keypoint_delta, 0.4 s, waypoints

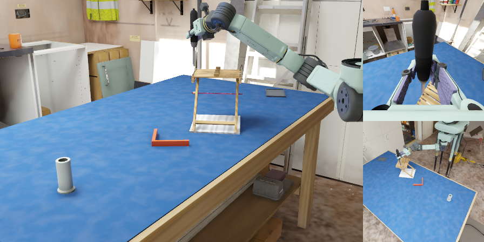R 45 176 1595, -39 34 86, 91 -1 42, 28. Base. Camera 529, 0 32 95, 100 1 0

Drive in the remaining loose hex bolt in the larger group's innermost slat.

R500509497526501511476502488 B500500500
